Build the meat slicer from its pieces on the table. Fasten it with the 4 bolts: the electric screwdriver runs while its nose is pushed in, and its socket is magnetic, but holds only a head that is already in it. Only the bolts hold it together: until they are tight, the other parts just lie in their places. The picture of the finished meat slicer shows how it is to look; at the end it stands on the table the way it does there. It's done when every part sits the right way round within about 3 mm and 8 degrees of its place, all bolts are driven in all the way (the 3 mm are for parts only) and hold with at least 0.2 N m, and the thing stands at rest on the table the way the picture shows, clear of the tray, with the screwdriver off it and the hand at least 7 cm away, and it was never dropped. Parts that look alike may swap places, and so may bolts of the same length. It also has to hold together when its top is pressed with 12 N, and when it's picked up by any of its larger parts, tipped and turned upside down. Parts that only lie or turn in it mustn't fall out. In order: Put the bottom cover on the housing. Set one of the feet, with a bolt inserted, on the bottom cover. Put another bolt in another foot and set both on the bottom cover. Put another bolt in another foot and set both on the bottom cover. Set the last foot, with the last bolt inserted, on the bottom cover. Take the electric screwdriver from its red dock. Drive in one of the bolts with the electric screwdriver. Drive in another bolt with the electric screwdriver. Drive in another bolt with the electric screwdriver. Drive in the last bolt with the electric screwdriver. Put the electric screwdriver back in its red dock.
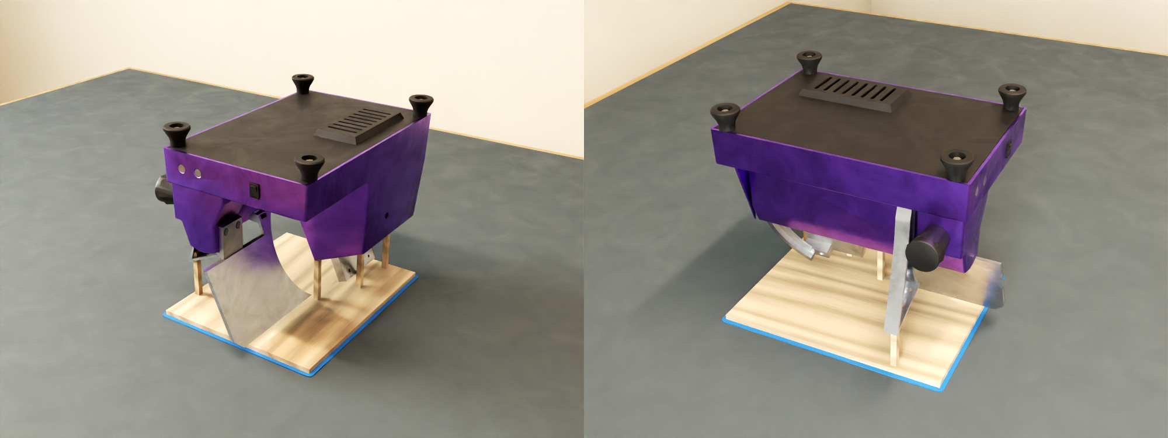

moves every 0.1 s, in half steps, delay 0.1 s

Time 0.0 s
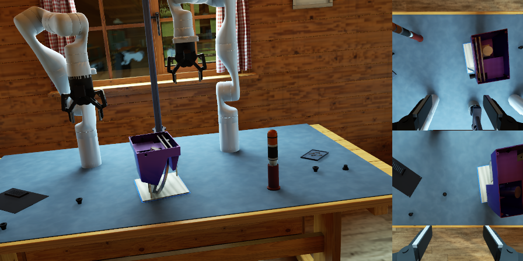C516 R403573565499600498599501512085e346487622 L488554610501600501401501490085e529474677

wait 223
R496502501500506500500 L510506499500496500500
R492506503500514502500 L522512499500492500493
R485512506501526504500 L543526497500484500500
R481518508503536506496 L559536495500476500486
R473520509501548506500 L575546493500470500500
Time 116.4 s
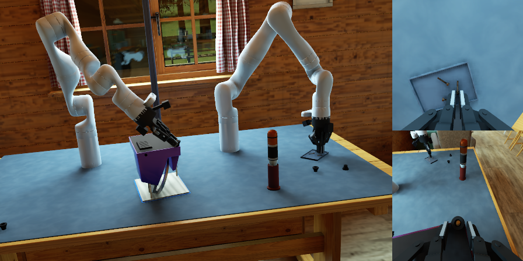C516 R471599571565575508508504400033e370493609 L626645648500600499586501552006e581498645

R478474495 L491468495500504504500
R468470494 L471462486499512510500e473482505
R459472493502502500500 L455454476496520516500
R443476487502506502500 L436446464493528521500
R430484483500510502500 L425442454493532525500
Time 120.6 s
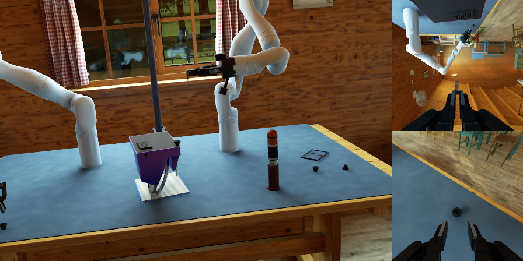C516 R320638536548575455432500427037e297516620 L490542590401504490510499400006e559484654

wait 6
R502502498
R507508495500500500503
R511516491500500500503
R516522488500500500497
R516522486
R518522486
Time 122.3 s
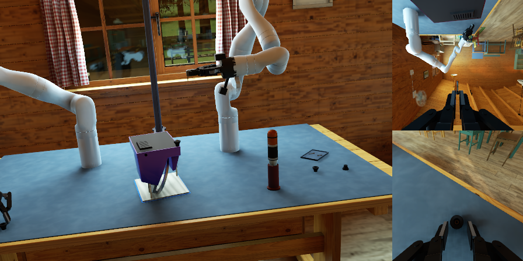C516 R325645531548575455432501427035e296522614 L490542590401504490510499400006e559484654

hold
R500500500
R500500500500500502466
hold
hold
hold
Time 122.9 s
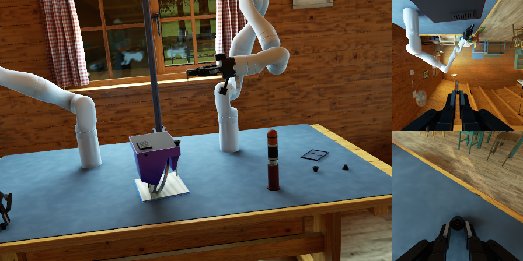C516 R326646531548575455432500427024e296522614 L490542590401504490510499400006e559484654

hold
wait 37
R500496500 L490500499
R500490500 L478498497
R500480500 L458494497
R502474500 L444492495
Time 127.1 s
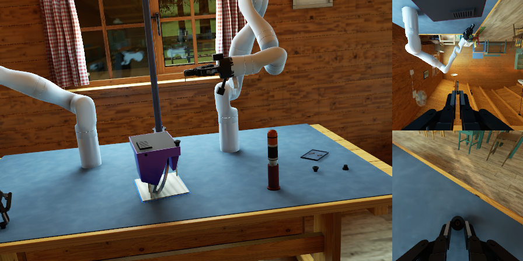C516 R326644531548576455432500427023e297521614 L487541589401504490510499400006e559484654

R508466503500498500500 L432492496
R517460506500496500500 L430498493
R533452512500492500500 L430504493
R550450522502490500500 L436510494
R567446528502486502500 L448510496
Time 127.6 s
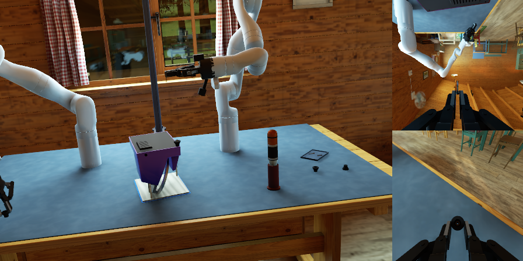C516 R331634533549576457435500424023e302514617 L470541588401504491509499400006e553482653

R579442530502484502500 L461508493
R589442533502482502500 L472504495
R588446537502482502500 L480502498
R588446539502482502500e564450518 L490502499
R586442537502482502500
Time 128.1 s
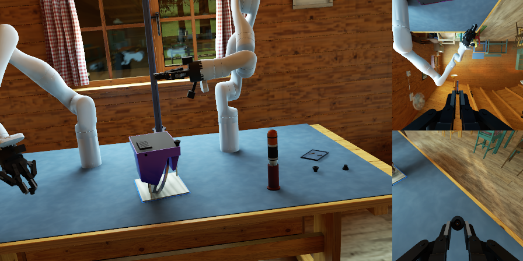C516 R352619542553577466446499416023e315500622 L461542587401504490510499400006e550483650

R586440537502482502500
R584442537502482500500
R584444539502482500500
R584446541502482500500
R586444541500484500500
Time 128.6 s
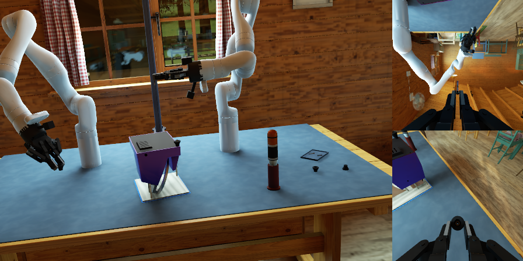C516 R375604551557579475461500408023e331488629 L461542587401504490510499400006e550483650

R590442539500484498500
R590440539500482500500
R588442541502482500500
R584442537500482498500
R581446532500482498500
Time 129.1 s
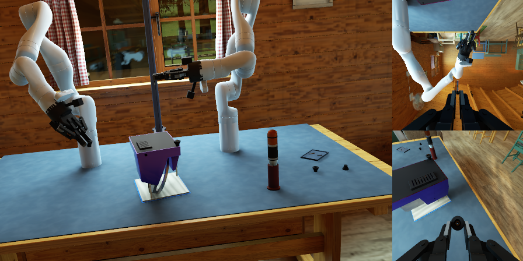C516 R398588562560579484475500403023e344480639 L461542587401504490510499400006e550483650

R581448532500482498500
R582448534500482498500
R586444537500482498500
R588440537500482498500
R588438537500482498500
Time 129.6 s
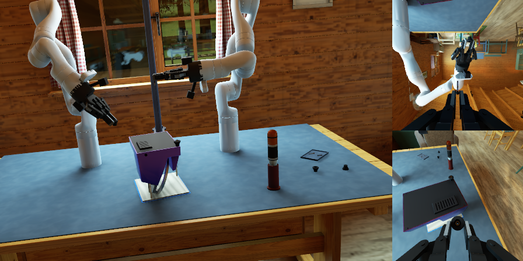C516 R421574571562578494491500400023e352477645 L461542587401504490510499400006e550483650

R586438537500484496500
R584440537500484496500
R582442536499482496500
R574450533500484496500
R567458528500486498500
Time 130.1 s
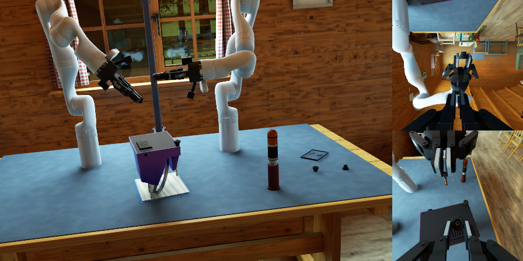C516 R443558581564576504507499400023e358476648 L461542587401504490510499400006e550483650

R550472520500490498500
R533480514500494498500
R513490506
hold
R500500500
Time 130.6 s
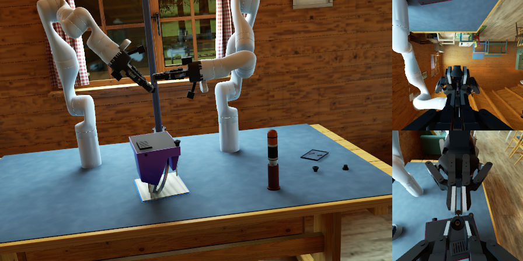C516 R453552585565576508513500401023e360476646 L461542587401504490510499400006e550483650

hold
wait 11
L496502501
L494506501
L490510501
L492512501
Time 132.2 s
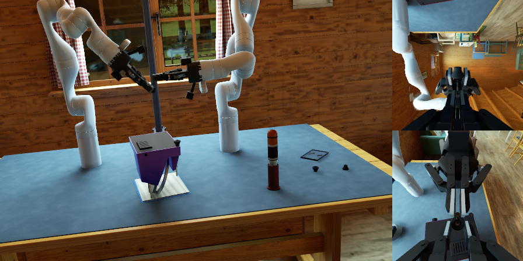C516 R453552585565576508513500401023e360476646 L460543587401504490510499400006e550483649

L494512501
L498510500
L500508500
L500508502
L502506500
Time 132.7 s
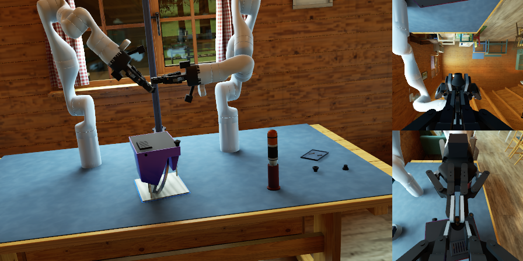C516 R453552585565576508513500401023e360476646 L459546587401504490510499400006e550484647

L502506498
L502506498
hold
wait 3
L502504500
L502500500
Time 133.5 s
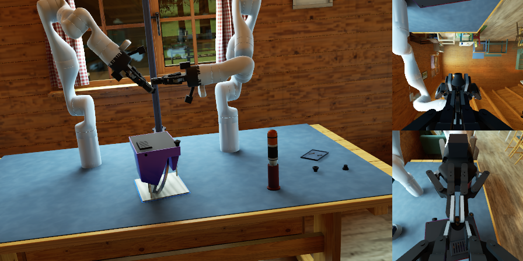C516 R453553585564576508513500401023e360476645 L459546587401504490510499400006e551484646

L502498500
L502496500
L500498498
hold
L500502498
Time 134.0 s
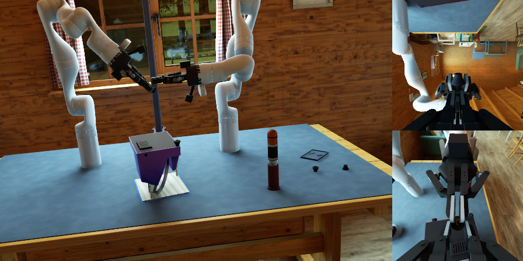C516 R453552584565576508513500401023e360476646 L459546587401504490510499400006e550484647

L500506500
L500508500
L500508502
hold
hold
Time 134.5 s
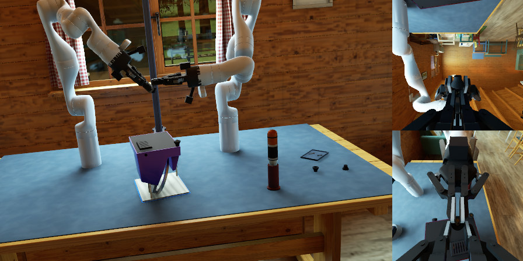C516 R453552585565576508513500401023e360476646 L459547587401504490510499400006e551484646

hold
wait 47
L502500500500500500514
L502500500500500500504
hold
hold
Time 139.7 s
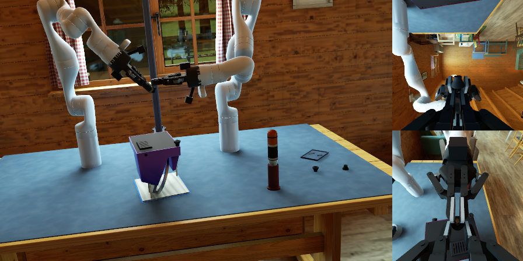C516 R453552584565576508513500401023e360476646 L459547587401504490510499400016e551484646

R502500502
hold
hold
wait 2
L504500500
L510500501
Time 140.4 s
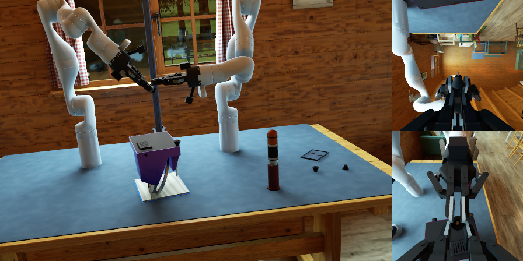C516 R453552585565576508513500401023e360476646 L459547587401504490510499400010e551484647

R500502498500498500500 L522498503
R497508492500494500500 L532496504
R490524481500486500500 L548494504
R482540470500476500500 L562492502
R473556454500466498500 L578496504
